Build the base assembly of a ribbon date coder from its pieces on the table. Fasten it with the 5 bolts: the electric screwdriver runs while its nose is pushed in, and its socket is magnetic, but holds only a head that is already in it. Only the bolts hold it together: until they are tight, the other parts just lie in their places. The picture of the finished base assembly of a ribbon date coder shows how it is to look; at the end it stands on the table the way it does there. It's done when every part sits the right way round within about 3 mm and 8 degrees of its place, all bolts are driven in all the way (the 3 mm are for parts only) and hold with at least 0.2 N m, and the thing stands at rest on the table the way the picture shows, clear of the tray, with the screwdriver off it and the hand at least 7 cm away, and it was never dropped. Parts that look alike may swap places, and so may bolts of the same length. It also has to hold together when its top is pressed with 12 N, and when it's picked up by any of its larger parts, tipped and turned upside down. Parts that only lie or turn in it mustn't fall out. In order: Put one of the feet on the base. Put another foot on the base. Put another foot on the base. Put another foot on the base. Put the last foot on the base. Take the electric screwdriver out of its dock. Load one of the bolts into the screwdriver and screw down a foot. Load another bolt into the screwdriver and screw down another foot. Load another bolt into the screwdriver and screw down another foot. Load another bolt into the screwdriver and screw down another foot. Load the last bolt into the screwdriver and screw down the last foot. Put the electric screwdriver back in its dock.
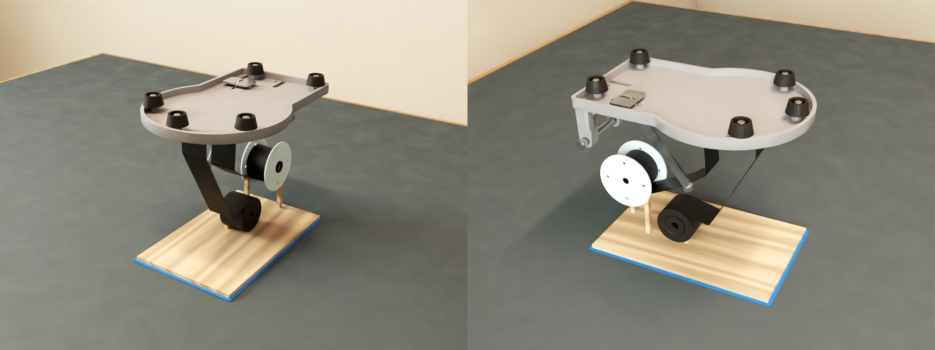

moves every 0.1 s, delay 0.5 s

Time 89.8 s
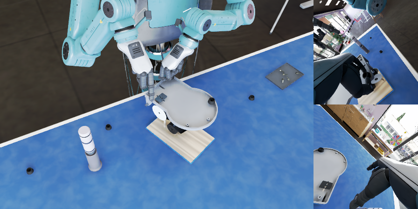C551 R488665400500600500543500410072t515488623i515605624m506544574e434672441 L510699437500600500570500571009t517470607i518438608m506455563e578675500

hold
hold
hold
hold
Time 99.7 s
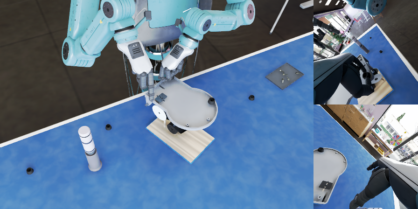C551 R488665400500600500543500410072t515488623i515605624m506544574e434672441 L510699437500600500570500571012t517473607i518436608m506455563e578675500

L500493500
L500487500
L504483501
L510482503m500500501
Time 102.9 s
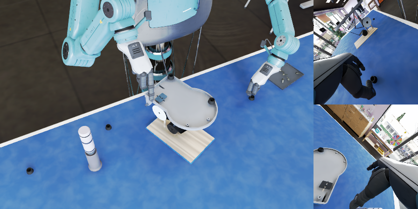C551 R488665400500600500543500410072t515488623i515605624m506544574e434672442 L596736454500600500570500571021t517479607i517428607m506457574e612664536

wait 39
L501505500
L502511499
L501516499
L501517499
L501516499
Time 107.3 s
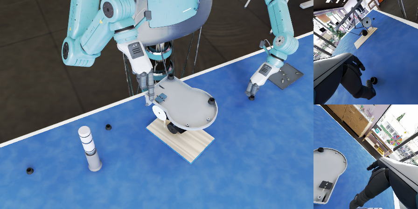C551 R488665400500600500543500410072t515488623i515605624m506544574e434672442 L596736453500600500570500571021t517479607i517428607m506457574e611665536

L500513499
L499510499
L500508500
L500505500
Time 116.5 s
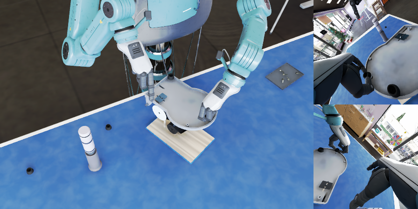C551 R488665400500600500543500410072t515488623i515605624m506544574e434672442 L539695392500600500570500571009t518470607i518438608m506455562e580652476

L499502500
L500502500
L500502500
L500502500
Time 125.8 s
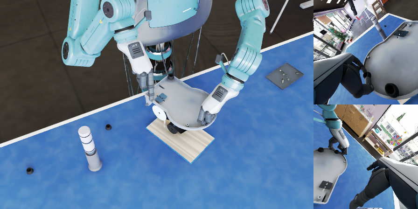C551 R488665400500600500543500410072t515488623i515605624m506544574e434672442 L539699392500600500570500571009t518470607i518438608m506455562e579653476

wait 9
Rt500502501i500494502 L500501500t500496498i501506497
R497502501500498500500t500505502 Lt500498499i500503499
R494505502500494500500t500506501i500494501e483499504 Lt500501500i500499500
R489512504500490500500t500507501i500495500e465495509
R485521506500486500500t500506500i500495500e455494519 Lt500503500i500498500
R483528507500484500500t500505500i500495500 Lt500503500i500497500
R483532507500483500500t500505500i500494499 Lt499505500i499495500m500500501
R483534507500482500500t500507498 L500494500t499504500i499493500m500501505
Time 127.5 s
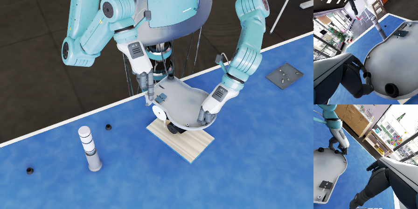C551 R488666400500600500544500410068t515490624i515601625m506544574e434672442 L539699392500600500570500571009t518470607i518438608m506455562e579653476

R482535508500482499500t500505499i500495495 L500488500t500500499i500498500m500501506
R482535509500482499500t500506494i500495492 L504484501t500501500i500497500m500500506
R482535509500482500500t500506491i500494490 L509483504t500501500m500500506e514495501
R483535509500482500500t500510484i500496492 L522487510500501500500t500502500i499498500m500501505
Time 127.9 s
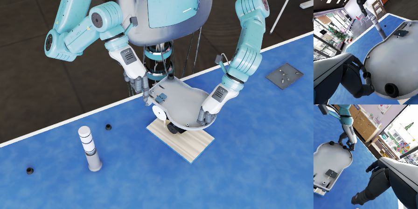C551 R482674403500600500560500420056t515498625i515594626m506544574e418670450 L539699392500600500570500571012t518473607i518436608m506455562e579653476

R483536509500483500500t499506490i500495491 L536494516500502500500m500501504
R483536508500483501500t500505492i500496493 L544499521t500501500i500499500
R482537507500482501500t500504497i500495496e492494508 L547502523501502500500t500501500i500499500
R482537507500482500500t501505498i501495499 L547504523501503500500
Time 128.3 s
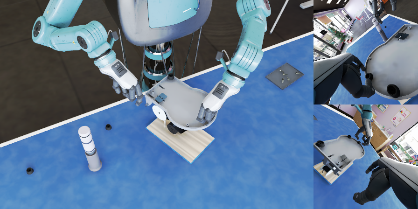C551 R475688406500600500579499439045t516505623i515586621m506544574e405668464 L540695392500600500570500571017t517475606i518431608m506456568e581653476

R483538508500482500500t501504499 L547505523
R483538508500482500500t500501499i500498499 L547506524500502500500
R483538508500482500500t500507498i501493497m500500498 L547507524501503500500
R485535507500484500500t501513496i502487495m500500497 L542508523
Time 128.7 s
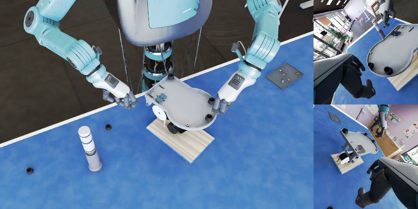C551 R468703410500600500592500461032t515515609i516579609m506544574e399664471 L553691398500600499571500570019t517477606i517429608m506457574e592653481

R487531506500486501500t502517495i503485494m500500497 L536510521501502500500
R490525504499490501500t500496502i499504503m500500502 L527510516
R493518503499493500500m500500502 L518509510500501500500
R496510502i498510504m500500502 L509505505
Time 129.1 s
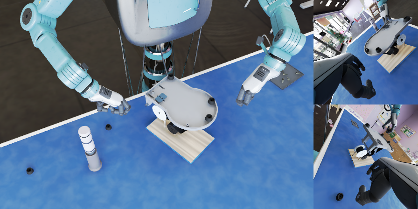C551 R460719414500600500599500487025t516519606i516574608m506544574e397662472 L573693408500600500574500568020t517478606i517428608m506457574e603655492

Rm500500501
R500501500t500499500
hold
hold
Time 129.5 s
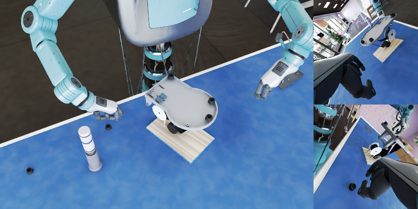C551 R454733416500600500600500507006t517532603i519562603m506544571e398664470 L589697416500600500576500565021t517478606i517428608m506457574e610655500

hold
hold
hold
hold
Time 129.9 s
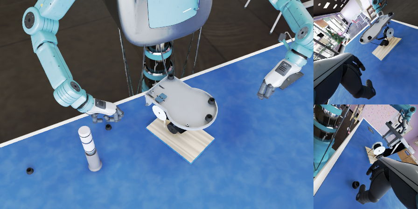C551 R454735417500600499600500510022t516522607i517572608m506544574e399664470 L591698418500600500576500565021t517478606i517428608m506457574e611655502

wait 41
R499504500
R498510501
R499515501
R499518501
R499516501
R499513501
R500510501
R499508500
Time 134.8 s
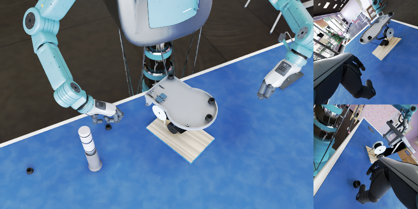C551 R453737417500600499600500510021t517522606i517572608m506544574e399665470 L591698418500600500576500565021t517478606i517428608m506457574e611655502

R499505499
hold
R500501500
hold
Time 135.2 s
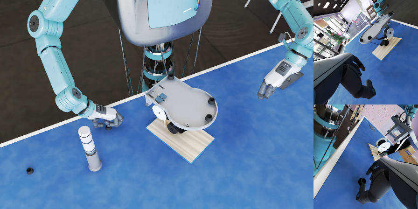C551 R453744418500600500600500510021t517522606i517572608m506544574e402667470 L591698418500600500576500565021t517478606i517428608m506457574e611655502

Rt501505500i501495500
hold
Ri501495500
Rt500502500i500495500
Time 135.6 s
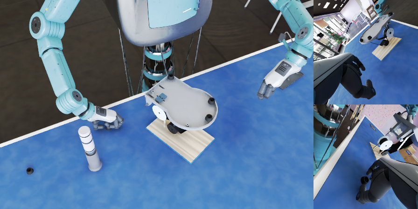C551 R452746417500600499600500510021t517522606i517572608m506544574e403668470 L591698418500600500576500565021t517478606i517428608m506457574e611655502

Ri500495500
Rt500502500i500495500
Rt500503500i500495500
Rt500504500i500495500
Ri500499500
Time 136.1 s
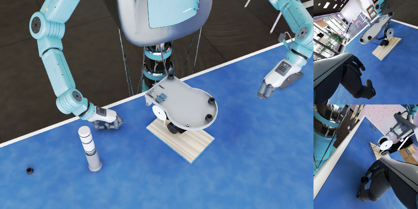C551 R453747417500600499600500510015t517526607i518567608m506544574e403668470 L591698418500600500576500565021t517478606i517428608m506457574e611655502

R500500500t500501499i500498499
Rt501503497i501496497m500500497
Rt501505497i501494497
Rm500500497
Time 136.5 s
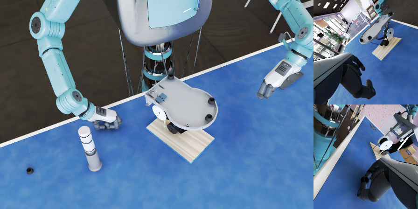C551 R453747417500600499600500510010t517528607i518562608m506544574e403668470 L591698418500600500576500565021t517478606i517428608m506457574e611655502

Rt500505498i502492497m500500497
Rm500500497
Rm500500497
Rm500500497
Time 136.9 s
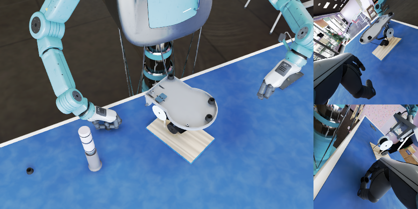C551 R452746417500600499600500510009t518529607i518562608m506544572e403668470 L591698418500600500576500565021t517478606i517428608m506457574e611655502

Ri500493496m500500497
Rm500500497
Rm500500497
Rm500501498
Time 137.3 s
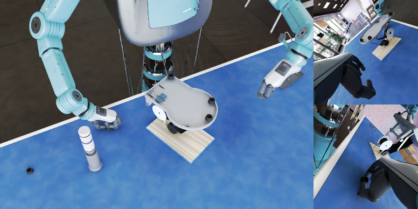C551 R453746417500600499600500510009t518529607i519562609m506544569e403668470 L591698418500600500576500565021t517478606i517428608m506457574e611655502

Rm500501498
hold
hold
hold
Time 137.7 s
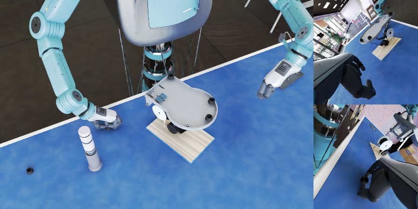C551 R453746417500600499600500510009t518529607i518562608m506544565e403668470 L591698418500600500576500565021t517478606i517428608m506457574e611655502

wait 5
Rt499505497
hold
hold
R500499500
R500493500
R500486500
R500477499500499500500
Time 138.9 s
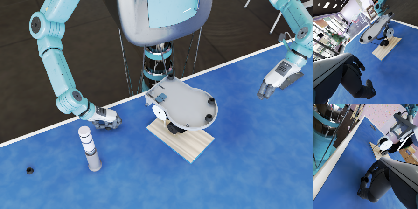C551 R453746417500600499600500510009t518529607i518562608m506545563e403668470 L591698418500600500576500565021t517478606i517428608m506457574e611655502

R501469500
R504460500501498500500
R508454500501497500500e488486496
R513451500500496500500
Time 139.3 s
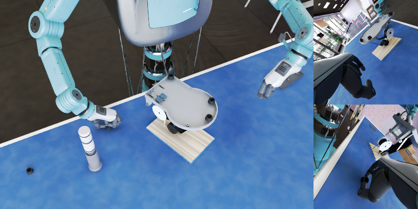C551 R453745418500600499600500510009t517530607i518562608m506545563e403668470 L591698418500600500576500565021t517478606i517428608m506457574e611655502

R516452501500494500500 L500501500
R521455503501492500500
R526457503501491500500
R530458504500490500500
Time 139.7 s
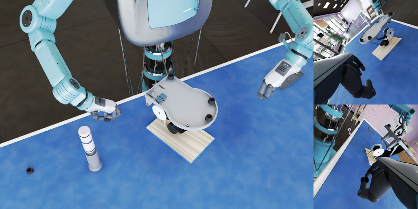C551 R454730417500600500599500512009t517530607i518562608m506545563e397662470 L591698418500600500576500565021t517478606i517428608m506457574e611655502

R532459505500489499500
R535462504501488499500
R538466503501487500500
R542471503501486500500
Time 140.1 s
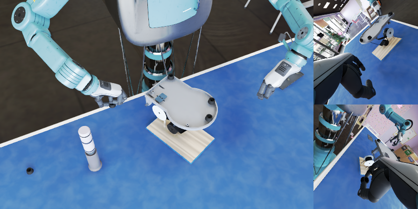C551 R461710418500600500598500521009t517530607i518562608m506545562e394657465 L591698418500600500576500565021t517478606i517428608m506457574e610655502

R544480504500485499500
R540495505500486499500
R532508504500489499500
R519515502500494499500
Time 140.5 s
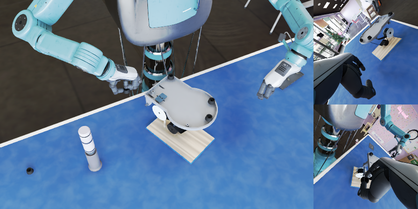C551 R476693419500600500593500537009t517530607i518562608m506545562e398656452 L591698418500600500576499565021t517478606i517428608m506457574e611655502

R507515501
R501509501500500500500
hold
hold
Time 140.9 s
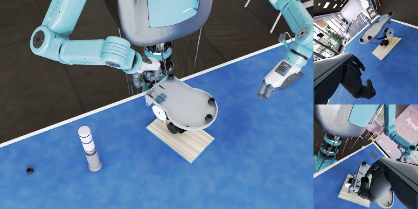C551 R493687421500600500583500555009t517530607i518562608m506545562e415660439 L591698418500600500576499565021t517478606i517428608m506457574e611655502

hold
hold
hold
hold
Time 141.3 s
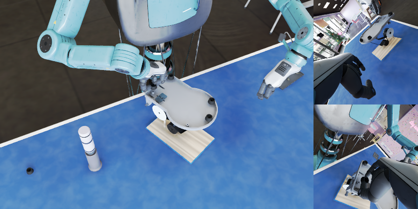C551 R496692422500600500581500558009t517530607i518562608m506545562e419663438 L591698418500600500576500565021t517478606i517428608m506457574e611655502

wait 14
R500502500e502503502
R499505500
R499506501
R499506500
R499506500
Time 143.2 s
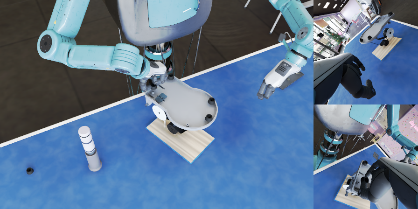C551 R496692421500600500581500558009t517530607i518562608m506545562e419663438 L591698418500600500576500565021t517478606i517428608m506457574e610655502

R499506501
R499506501
R500506500
R500505500
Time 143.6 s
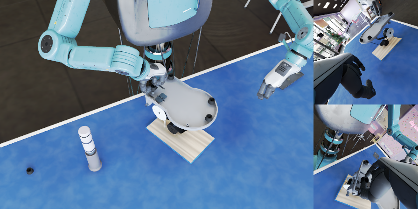C551 R496694422500600500581500558009t517530607i518562608m506545562e420664439 L591698418500600500576500565021t517478606i517428608m506457574e611655502

R500503500
R500503500
hold
R501503500
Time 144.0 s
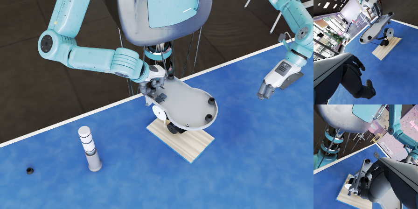C551 R495697422500600500581500558009t517530607i518562608m506545562e419664440 L591698418500600500576500565021t517478606i517428608m506457574e611655502

R500503500
R500500500
hold
hold
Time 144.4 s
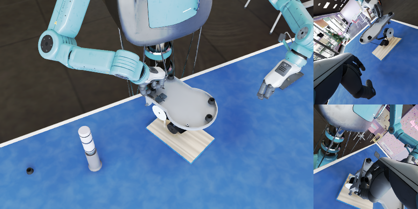C551 R495698422500600500581500558009t517530607i518562608m506545562e419665441 L591698418500600500576500565021t517478606i517428608m506457574e611655502

hold
hold
hold
hold
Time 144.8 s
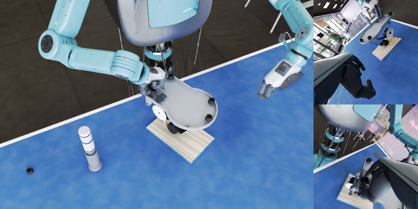C551 R495698422500600500581500558009t517530607i518562608m506545562e419665441 L591698418500600500576500565021t517478606i517428608m506457574e611655502

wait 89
Ri501493497
Rt500502499i500497499
Rt500499500i500501500
hold
Rt500498500i500502500
Rt500497501i500503500
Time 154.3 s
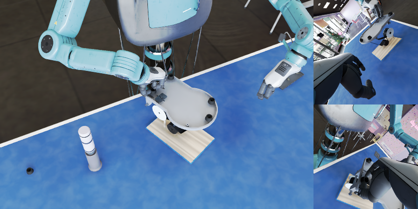C551 R495698422500600500581500558009t517530607i518562608m506545562e419665441 L591698418500600500576500565021t517478606i517428608m506457574e611655502

Rt499495500i499505500m500500501
Rt499495499i499507499m500499505
Rt500497499m500498507
Ri500503500m500498508
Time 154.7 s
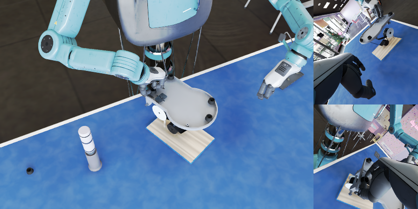C551 R495698422500600500581500558010t517529607i518563608m506545562e419665441 L591698418500600500576500565021t517478606i517428608m506457574e611655502

Rm500500506
R500495500m500501504
R500489500m500501503
R497484503
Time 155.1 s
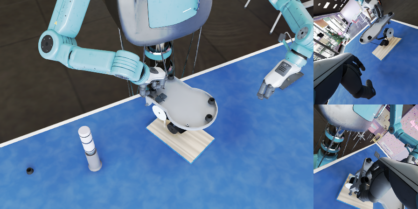C551 R495698422500600500581500558017t516524607i517568608m506544564e419665441 L591698418500600500576500565021t517478606i517428608m506457574e611655502

R493481507500501500500
R483482507500506500500
R471486505500512500500
R464493501500516500500
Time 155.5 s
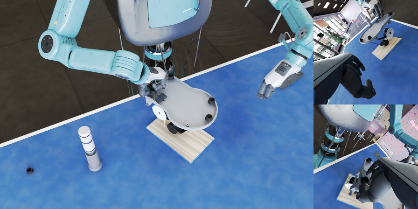C551 R496698422500600500581500558019t517523606i517571608m506543572e419665440 L591698418500600500576500565021t517478606i517428608m506457574e611655502

R461499496500518500500t500499500
R461504493501519500500e462482531
R462508491501519500500
R463511490500519500500
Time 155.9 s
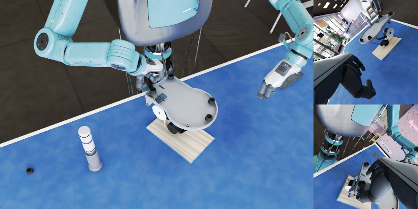C551 R492690424500600499583500555019t517523606i517571608m506544574e415662441 L591698418500600500576500565021t517478606i517428608m506457574e611655502

R464513489500519500500i500501500
R464513488500519501500
R465513487500519501500
R465514487500519501500
